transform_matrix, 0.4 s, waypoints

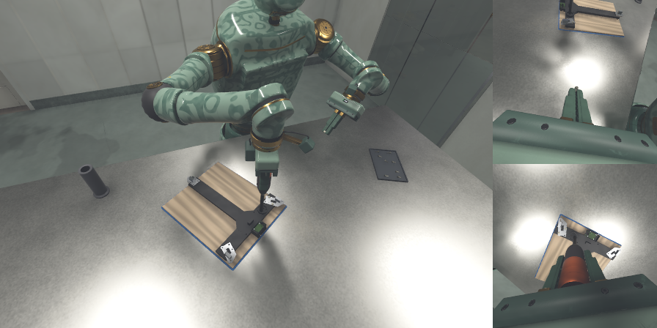R 594 -309 166, 0 -1 -100, 86 -50 1, 36. L 478 30 99, 9 -67 -73, -99 -14 0, 2. Base. Camera 911 -542 643, -59 34 -73, 50 87 0
right matrix: 0.502 0.865 0.002 0.594 0.865 -0.502 -0.007 -0.309 -0.006 0.005 -1.000 0.166; gripper: 0.036
left matrix: 0.105 -0.990 0.092 0.478 -0.726 -0.140 -0.674 0.030 0.680 0.004 -0.733 0.099; gripper: 0.002
base: 0.000 0.000 0.000

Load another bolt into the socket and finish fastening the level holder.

right matrix: 0.502 0.865 -0.003 0.594 0.865 -0.502 -0.008 -0.308 -0.008 0.002 -1.000 0.186; gripper: 0.026
left matrix: 0.106 -0.990 0.091 0.479 -0.726 -0.140 -0.673 0.029 0.680 0.005 -0.734 0.098; gripper: 0.000
